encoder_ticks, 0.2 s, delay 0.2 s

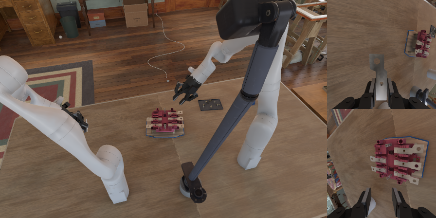R joints 39 16 30 121 -59 55 15, 377 -55 224, 0 61 -79, -25 -77 -59, 37. L joints -62 34 -25 103 -15 71 49, 366 454 176, -2 -61 -80, -4 -79 61, 19. Camera -408 223 989, 68 -17 -71, -25 -97 -1
2495,2229,2389,3428,1374,2678,2221,37,1345,2436,1766,3223,1878,2854,2602,19

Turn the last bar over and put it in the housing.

2395,2274,2408,3426,1245,2843,2028,37,1330,2455,1661,3272,1774,2874,2689,14
